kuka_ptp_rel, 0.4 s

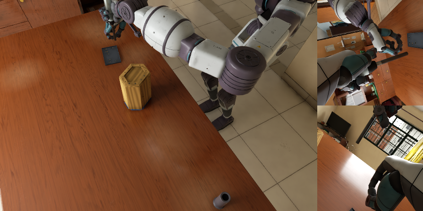R joints 101 74 -88 125 19 -43 71, 721 -276 171, 41 7 -91, 89 20 42, 0, tips 24 50 132, 28 66 134, 9 54 83. L joints 123 28 -89 100 -92 25 107, 795 -191 375, 80 -44 -42, 52 85 10, 0, tips 84 -118 98, 31 -43 87, 7 -40 73. Torso joints 412. Base. Camera 962 710 1008, -26 -49 -83, -89 46 1

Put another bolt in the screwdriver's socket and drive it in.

R: PTP_REL {A1 -0.83, A2 1.87, A3 -0.14, A4 0.44, A5 -6.89, A6 10.53, A7 -7.88}
L: PTP_REL {A1 0.03, A2 0.00, A3 -0.01, A4 0.05, A5 -0.08, A6 0.00, A7 0.10}
